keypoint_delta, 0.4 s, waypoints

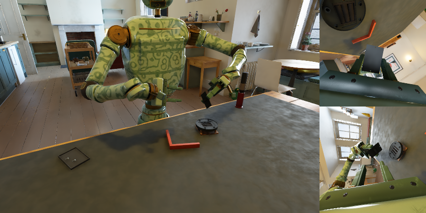R 80 277 734, 87 26 42, -7 91 -41, 40. L 220 320 790, -69 42 -59, 20 -67 -71, 48. Base. Camera 1252, 0 41 91, 100 1 0

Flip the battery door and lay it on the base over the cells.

R501500501501501501501501501 L445501477486474510462430505 B500500500
